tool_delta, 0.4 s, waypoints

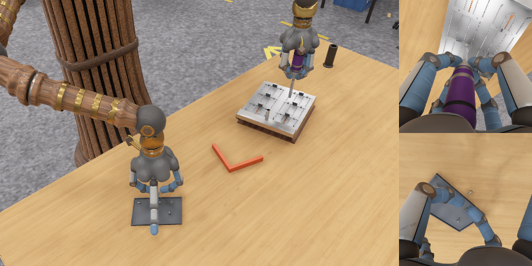R -124 839 650, -1 100 -1, 100 1 4, 13, tips 0 -16 163, 145 0 158, 0 16 163, -146 0 158. L 345 679 1064, 4 100 -3, -82 2 -57, 19, tips 0 20 177, 22 0 178, 1 -18 177, -17 0 178. Base. Camera 1630, 0 68 74, 100 0 0

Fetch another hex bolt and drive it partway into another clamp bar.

R495495498500500482500t500500500i500500500m500500500r500500500 L499507485500500499485t503483490i467503476m503524484r517497490 B500500500
